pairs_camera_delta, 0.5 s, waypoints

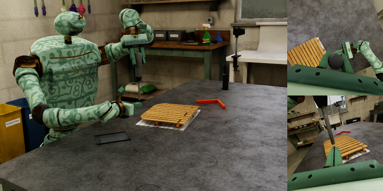R -23 43 1471, 64 -11 76, 77 14 -62, 2. L -21 -149 1419, 21 97 -13, -91 14 -39, 34. Base. Camera 1314, -4 -96 -26

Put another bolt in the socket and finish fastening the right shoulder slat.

R: position x=+0 y=-10 z=-3 rotation rx=+0.1 ry=+0.0 rz=+0.0 grip=-2 | L: position x=+0 y=+0 z=+0 rotation rx=-0.1 ry=-0.8 rz=-0.3 grip=-10 | base forward=+0 left=+0 turn_left=+0.0
